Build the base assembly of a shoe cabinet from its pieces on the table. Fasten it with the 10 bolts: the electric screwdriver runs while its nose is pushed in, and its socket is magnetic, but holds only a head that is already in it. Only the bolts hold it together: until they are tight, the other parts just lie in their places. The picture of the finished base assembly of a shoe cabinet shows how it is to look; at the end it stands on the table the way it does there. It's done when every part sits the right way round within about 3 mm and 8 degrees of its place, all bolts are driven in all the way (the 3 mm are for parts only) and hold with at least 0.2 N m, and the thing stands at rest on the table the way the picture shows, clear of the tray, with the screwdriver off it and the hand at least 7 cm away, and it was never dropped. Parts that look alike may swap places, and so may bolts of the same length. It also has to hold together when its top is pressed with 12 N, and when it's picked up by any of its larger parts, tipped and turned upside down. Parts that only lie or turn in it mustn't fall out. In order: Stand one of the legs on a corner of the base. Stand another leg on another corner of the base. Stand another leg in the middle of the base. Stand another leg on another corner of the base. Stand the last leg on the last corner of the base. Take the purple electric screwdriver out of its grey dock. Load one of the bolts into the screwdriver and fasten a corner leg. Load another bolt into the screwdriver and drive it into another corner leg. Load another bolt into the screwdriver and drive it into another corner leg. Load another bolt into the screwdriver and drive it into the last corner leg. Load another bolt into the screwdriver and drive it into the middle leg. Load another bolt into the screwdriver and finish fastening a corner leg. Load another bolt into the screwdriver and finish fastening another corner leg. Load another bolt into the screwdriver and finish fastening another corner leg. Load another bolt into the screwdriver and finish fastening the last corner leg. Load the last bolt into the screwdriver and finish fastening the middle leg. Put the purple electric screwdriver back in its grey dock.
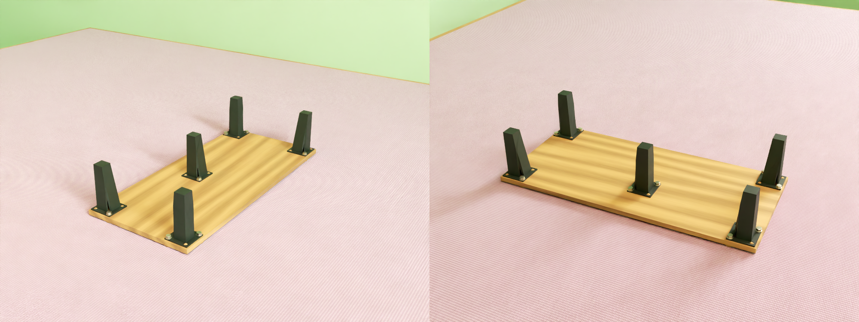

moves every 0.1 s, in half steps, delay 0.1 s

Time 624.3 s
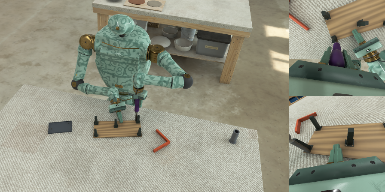C540 R486856597536550421409500459000e403837671 L510823606499600502408498540035e582773612

L500498502
L500492502
L500482502
L500466502
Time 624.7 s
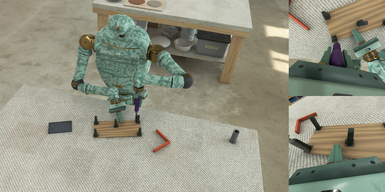C540 R486856597536550421409501459000e403837671 L510821606498600502408498540035e582773612

R498504502 L498450502
R497498505 L492442501
R495484507 L481438495500506500500
R489466508500498502514 L468438490500512498500
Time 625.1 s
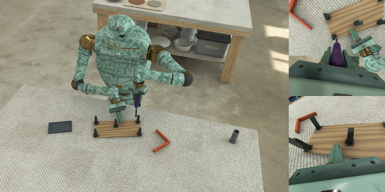C540 R485855597536551422409500459000e403837672 L508810606498600502409498542035e580766610

R475456507503494506509 L450446483500520498500
R460452503508490511500 L434456474500528500500
R441456499514486518500 L422460464500536502500
R426462496519482523500 L415460461498538502500
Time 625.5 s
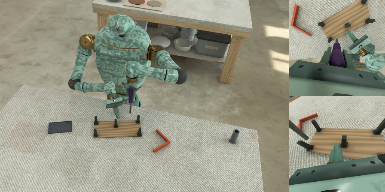C540 R477846598537558427412496452008e395833668 L495800601500600503419498559035e566758604

R413468494524480528500 L413460457498538500500
R405472493526480530500e436438465 L413462457498540500500
R401480494530482531500 L412460455498540502500
R400486496533482533500 L414460455498538502500
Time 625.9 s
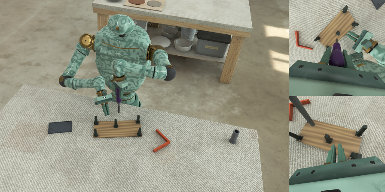C540 R458840597531577445422488439008e381820660 L476791591500600503440498580035e547749601

R399492494535484532500 L426466461498534500500
R397494495537486534500 L437472469498530500500
R398498497537486534500 L456482480498520502500
R398502499537488534500e479444477 L473488489498512502500
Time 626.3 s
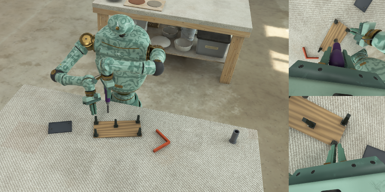C540 R439840596518592466431487429008e374809656 L463786585501600503457498590035e534744602

R398508497539488533500 L489494494
R398512497539488533500
R396520497539490533500
R400524496538492531500
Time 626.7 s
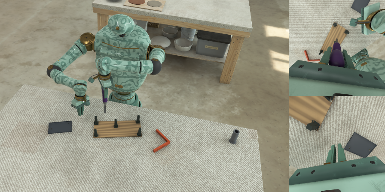C540 R417843595497600494441493420008e370798652 L461785584500600502460498592035e530743603

R412524496534492528500
R426520498529492523500
R449514499519494517500
R468510502512498510500
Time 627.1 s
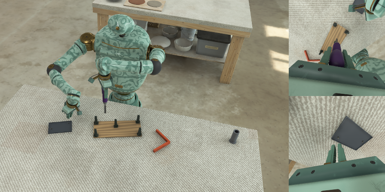C540 R398849595477596518446503416008e372793647 L461785583500600502460498592035e530743603

R486504501
R496500501
hold
hold
hold
